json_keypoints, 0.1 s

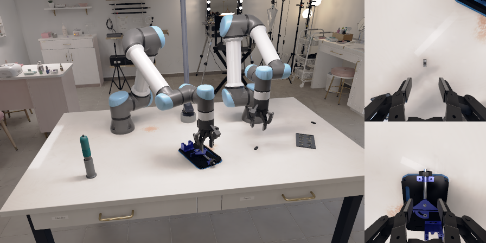R 490 23 95, -1 3 -100, 42 -91 -3, 50. L 413 309 141, 0 0 -100, -70 -71 0, 55. Camera 1625 -210 785, -89 9 -44, 12 99 -3
{"right": {"points": [491.2, 19.7, 214.7, 475.9, 54.7, 95.7, 505.1, -8.9, 93.8]}, "left": {"points": [412.2, 309.0, 261.4, 386.3, 282.0, 141.4, 439.0, 335.3, 141.4]}}

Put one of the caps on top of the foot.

{"right": {"points": [492.1, 2.7, 230.7, 476.5, 37.5, 111.7, 505.8, -26.1, 109.8]}, "left": {"points": [412.1, 308.9, 229.4, 386.3, 281.9, 109.3, 439.1, 335.3, 109.5]}}
